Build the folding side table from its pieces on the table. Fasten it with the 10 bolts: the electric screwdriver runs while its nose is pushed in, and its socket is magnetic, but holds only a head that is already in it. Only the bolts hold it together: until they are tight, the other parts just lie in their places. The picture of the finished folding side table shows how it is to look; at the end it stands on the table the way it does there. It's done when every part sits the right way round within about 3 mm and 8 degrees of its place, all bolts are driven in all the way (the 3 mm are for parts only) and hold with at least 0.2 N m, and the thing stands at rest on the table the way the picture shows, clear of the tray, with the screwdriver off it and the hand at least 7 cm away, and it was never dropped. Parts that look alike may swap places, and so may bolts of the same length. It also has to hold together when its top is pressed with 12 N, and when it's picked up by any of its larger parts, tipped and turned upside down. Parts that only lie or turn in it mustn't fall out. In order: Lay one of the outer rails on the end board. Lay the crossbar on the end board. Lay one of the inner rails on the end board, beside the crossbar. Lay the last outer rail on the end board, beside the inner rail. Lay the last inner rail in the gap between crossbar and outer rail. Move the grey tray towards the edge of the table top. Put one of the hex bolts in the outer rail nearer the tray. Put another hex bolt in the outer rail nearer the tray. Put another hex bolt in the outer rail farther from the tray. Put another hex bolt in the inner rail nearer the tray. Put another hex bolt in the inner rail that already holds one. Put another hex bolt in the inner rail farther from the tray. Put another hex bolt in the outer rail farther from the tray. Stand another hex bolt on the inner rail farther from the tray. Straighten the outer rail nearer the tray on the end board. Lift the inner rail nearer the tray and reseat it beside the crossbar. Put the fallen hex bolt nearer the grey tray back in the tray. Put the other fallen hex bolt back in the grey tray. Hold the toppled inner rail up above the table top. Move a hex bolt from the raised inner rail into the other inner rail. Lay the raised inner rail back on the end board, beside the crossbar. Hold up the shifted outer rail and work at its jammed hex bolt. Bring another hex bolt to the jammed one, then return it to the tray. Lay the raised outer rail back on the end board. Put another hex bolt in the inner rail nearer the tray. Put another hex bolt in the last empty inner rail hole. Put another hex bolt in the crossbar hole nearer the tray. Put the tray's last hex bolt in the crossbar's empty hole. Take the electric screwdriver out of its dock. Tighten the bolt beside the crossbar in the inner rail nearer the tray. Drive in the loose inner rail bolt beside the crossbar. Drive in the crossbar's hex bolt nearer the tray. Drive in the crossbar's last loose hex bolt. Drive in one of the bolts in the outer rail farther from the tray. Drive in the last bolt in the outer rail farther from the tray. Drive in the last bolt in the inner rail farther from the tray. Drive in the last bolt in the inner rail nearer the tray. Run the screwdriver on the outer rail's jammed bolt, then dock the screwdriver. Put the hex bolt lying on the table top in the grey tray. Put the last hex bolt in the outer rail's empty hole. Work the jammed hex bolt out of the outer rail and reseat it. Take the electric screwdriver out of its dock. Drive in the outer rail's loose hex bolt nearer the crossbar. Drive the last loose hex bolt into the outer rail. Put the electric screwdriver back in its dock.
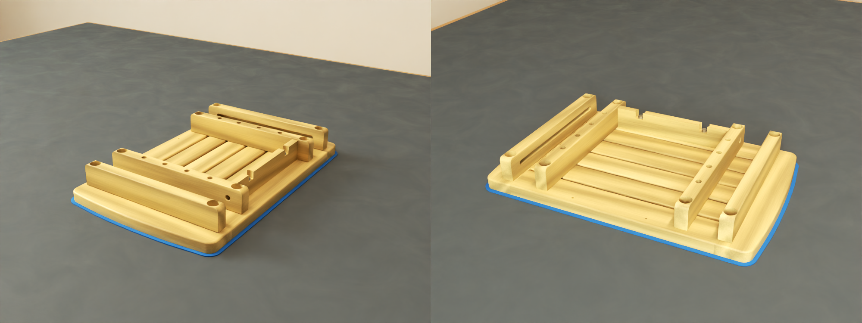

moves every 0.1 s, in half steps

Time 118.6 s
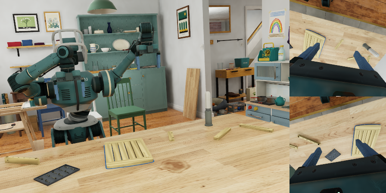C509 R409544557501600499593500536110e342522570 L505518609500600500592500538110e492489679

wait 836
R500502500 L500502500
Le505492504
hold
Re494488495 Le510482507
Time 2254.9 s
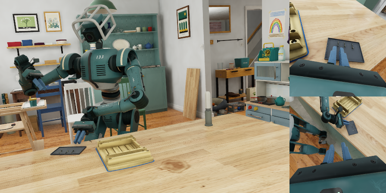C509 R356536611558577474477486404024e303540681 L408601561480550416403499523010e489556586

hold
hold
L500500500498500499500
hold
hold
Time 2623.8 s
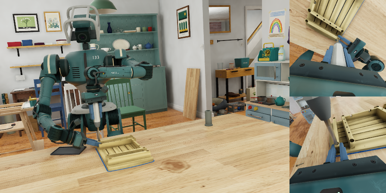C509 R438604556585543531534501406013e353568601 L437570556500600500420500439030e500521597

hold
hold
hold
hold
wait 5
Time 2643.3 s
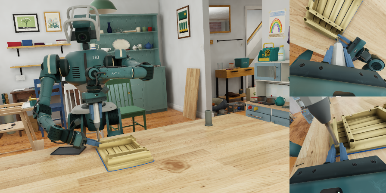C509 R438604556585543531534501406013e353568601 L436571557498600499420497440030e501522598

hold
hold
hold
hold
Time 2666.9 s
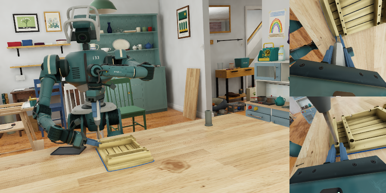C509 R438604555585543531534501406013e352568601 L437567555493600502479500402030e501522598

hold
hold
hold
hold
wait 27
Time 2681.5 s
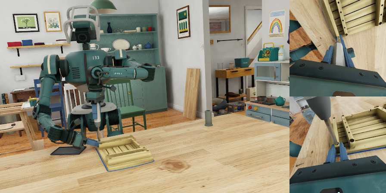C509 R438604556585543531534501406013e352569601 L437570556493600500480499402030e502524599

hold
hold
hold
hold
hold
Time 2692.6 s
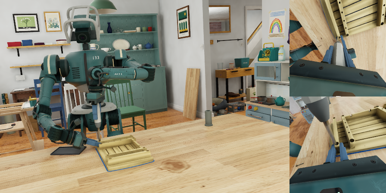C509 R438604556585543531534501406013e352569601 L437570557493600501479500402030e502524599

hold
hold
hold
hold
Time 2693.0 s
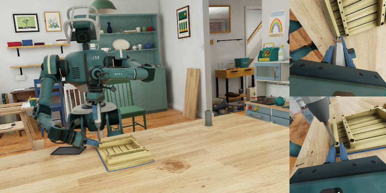C509 R438604556585543531534501406013e352569601 L437570557493600501479500402030e502524599

hold
hold
hold
hold
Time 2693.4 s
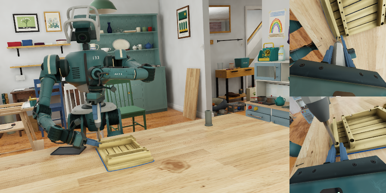C509 R438604556585543531534501406013e352569601 L437570557493600501479500402030e502524599

hold
hold
hold
hold
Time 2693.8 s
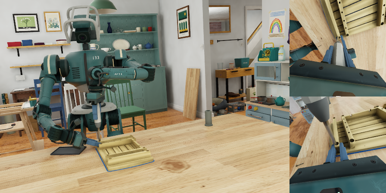C509 R438604556585543531534501406013e352569601 L437570557493600501479500402030e502524599

hold
hold
hold
hold
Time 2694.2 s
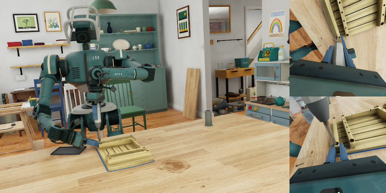C509 R438604555585543531534501406013e352569601 L437570557493600501479500402030e502524599

L500506500
L500504500
L501500498
L501496498
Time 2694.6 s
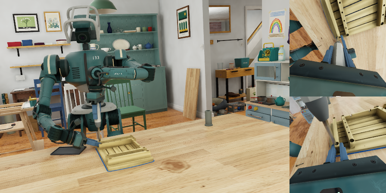C509 R438604555585543531534501406013e352569601 L437570557493600501479500402030e502524599

L500492497
L499488494
L498480493
L498474493
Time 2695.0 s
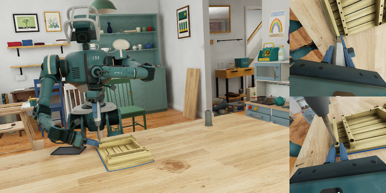C509 R438604555585543531534501406013e352569601 L437568556493600501480500402030e502523599

L498474496
L500476500
L502484501
L502492501
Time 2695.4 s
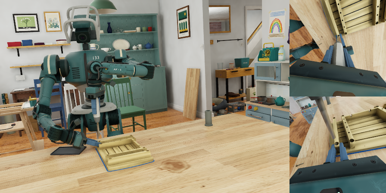C509 R438604555585543531534501406013e352569601 L437563556493600501480500402030e502521598

L500496500
hold
hold
hold
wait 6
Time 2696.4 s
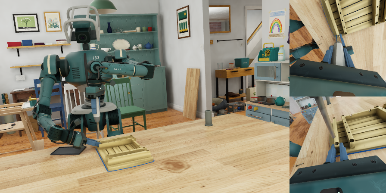C509 R438604555585543531534501406013e352569601 L437563556493600501480500402030e502521598

hold
hold
hold
hold
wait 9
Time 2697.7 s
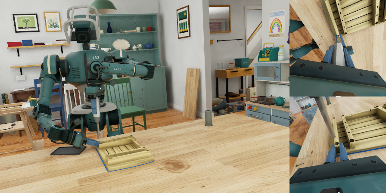C509 R438604555585543531534501406013e352569601 L437563556493600501480500402030e502521598

hold
hold
hold
hold
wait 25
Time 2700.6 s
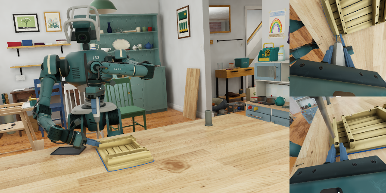C509 R438604555585543531534501406013e352569601 L437563556493600501480500402030e502521598

hold
hold
hold
hold
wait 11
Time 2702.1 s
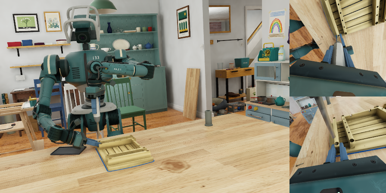C509 R438604555585543531534501406013e352569601 L437563556493600501480500402030e502521598

hold
hold
hold
hold
hold
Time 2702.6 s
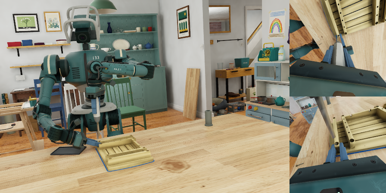C509 R438604556585543531534502406013e352569601 L437563556493600501480500402030e502521598

hold
hold
hold
hold
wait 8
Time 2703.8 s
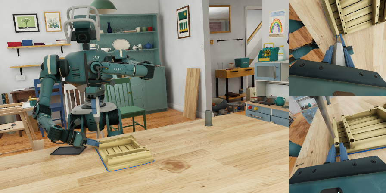C509 R438604555585543531534501406013e352569601 L437563556493600501480500402030e502521598

hold
hold
hold
hold
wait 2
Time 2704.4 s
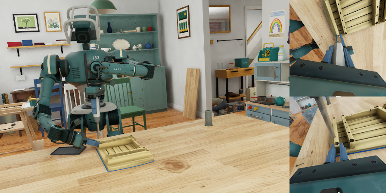C509 R438604555585543531534501406013e352569601 L437563556493600501480500402030e502521598

hold
hold
hold
hold
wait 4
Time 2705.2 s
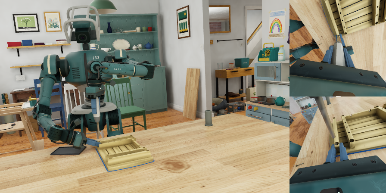C509 R438604555585543531534501406013e352569601 L437563556493600501480500402030e502521598

hold
hold
hold
hold
hold
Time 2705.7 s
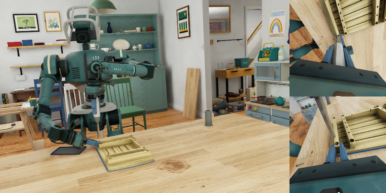C509 R438604555585543531534501406013e352569601 L437563556493600501480500402030e502521598

hold
hold
hold
hold
hold
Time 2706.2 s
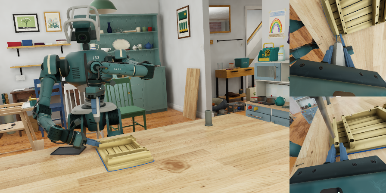C509 R438604555585543531534501406013e352569601 L437563556493600501480500402030e502521598

hold
hold
hold
hold
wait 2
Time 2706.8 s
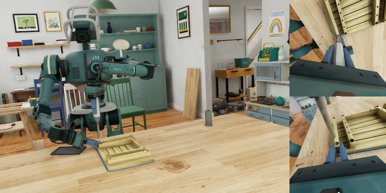C509 R438604555585543531534501406013e352569601 L437563556493600501480500402030e502521598

hold
hold
hold
hold
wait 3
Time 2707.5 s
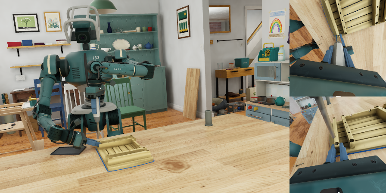C509 R438604555585543531534501406013e352569601 L437563556493600501480500402030e502521598

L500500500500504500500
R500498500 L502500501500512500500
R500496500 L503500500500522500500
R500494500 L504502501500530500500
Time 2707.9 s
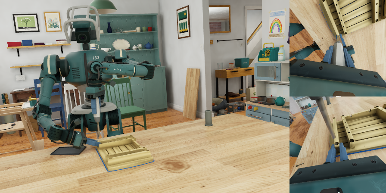C509 R438604555585543531534501406013e352569601 L438563556493600502473500404030e502521598

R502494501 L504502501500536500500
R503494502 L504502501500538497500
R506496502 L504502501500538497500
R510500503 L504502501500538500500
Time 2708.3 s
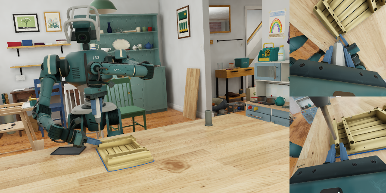C509 R438602556585543531534501406014e352569601 L438564556495600503446500416030e501521598

R512500504 L507502500500538500500
R514500505 L507502500500538500500
R514498505 L504502501500538500500
R516498505 L505502504502538501500
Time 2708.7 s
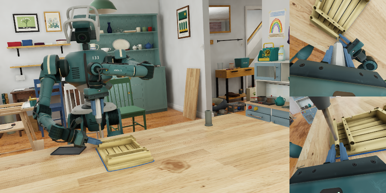C509 R439602556585543531534502406013e353569601 L439565556496600505424500435030e501521598

R516500505 L506502502502536501500e503492500
R516502505 L507500500500534500500
L507500498500526500500
L506502499500516500500
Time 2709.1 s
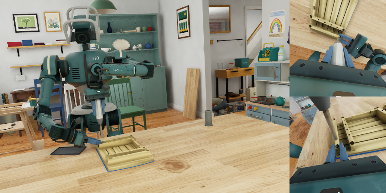C509 R439602556585543531534502406013e353569601 L440566556497600507411501455030e502520598

L504502501500508500500
hold
hold
hold
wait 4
